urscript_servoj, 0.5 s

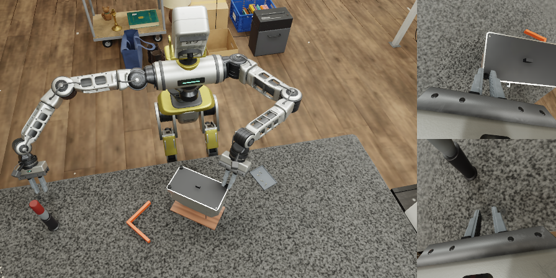R joints 37 94 -71 56 -38 49 -55, 334 -700 77, 47 7 -88, -4 -99 -10, 25. L joints 93 34 -89 94 -97 63 20, 544 60 221, 37 -34 -86, -67 -74 0, 14. Torso joints 381. Base. Camera 1125 -171 1316, -59 15 -79, 21 98 3
servoj([0.6467, 1.6355, -1.2438, 0.9706, -0.6610, 0.8633, -0.9668]) # right
rq_move(198) # right
servoj([1.6261, 0.5894, -1.5620, 1.6417, -1.6918, 1.1080, 0.3533]) # left
rq_move(222) # left
set_torso([0.381])
set_base([0.000, 0.000, 0.0000])

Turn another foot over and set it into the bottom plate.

servoj([0.6062, 1.4954, -1.2874, 0.7313, -0.5090, 0.8190, -1.2115]) # right
rq_move(231) # left
set_base([0.000, 0.000, 0.0003])
